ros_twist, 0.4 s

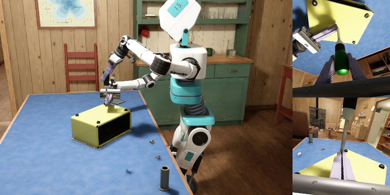R 530 199 203, 1 99 -14, 100 -1 0, 2. L 538 210 369, 53 -14 -83, 26 97 0, 38. Base. Camera 288 1880 829, 0 -95 -33, -100 -1 1

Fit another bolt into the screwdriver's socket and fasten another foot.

right_twist: {linear: {x: -0.001, y: -0.001, z: -0.001}, angular: {x: 0.00, y: 0.00, z: 0.00}}
right_gripper: {position: 0.015}
left_twist: {linear: {x: 0.000, y: 0.000, z: 0.000}, angular: {x: 0.00, y: 0.00, z: 0.00}}
left_gripper: {position: 0.000}
cmd_vel: {linear: {x: 0.000, y: 0.000}, angular: {z: 0.000}}
